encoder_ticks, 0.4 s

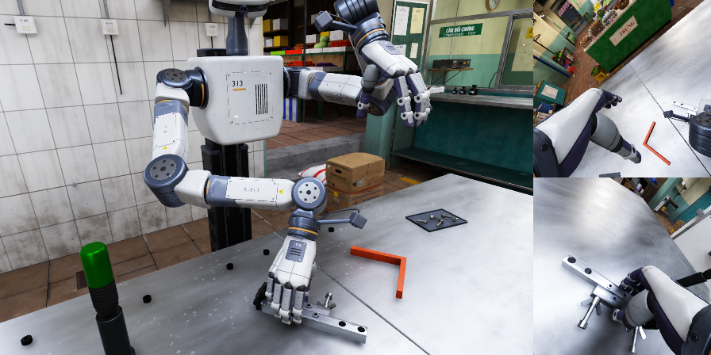R joints 55 21 -65 75 19 -97 99, 645 -186 16, 0 -1 -100, 58 -82 1, 34, tips 15 23 124, 21 72 125, 4 72 125, -12 72 121, -28 69 109. L joints 84 8 -51 81 41 -106 50, 637 15 370, 0 0 -100, -100 0 0, 96, tips 15 12 123, 21 -106 124, 4 -106 125, -13 -107 122, -28 -104 102. Torso joints 660. Camera 1041 -486 474, -81 48 -35, 51 86 -2
2670,2285,1305,2897,2265,946,3169,34,15,23,124,21,72,125,4,72,125,-12,72,121,-28,69,109,3004,2142,1473,2969,2512,840,2613,96,15,12,123,21,-106,124,4,-106,125,-13,-107,122,-28,-104,102,660

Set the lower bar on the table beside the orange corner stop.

2687,2328,1291,2990,2292,959,3107,19,18,58,111,20,52,120,4,63,122,-12,68,120,-28,69,109,3004,2143,1473,2970,2512,839,2613,96,15,12,123,21,-106,124,4,-106,125,-13,-107,122,-28,-104,102,660
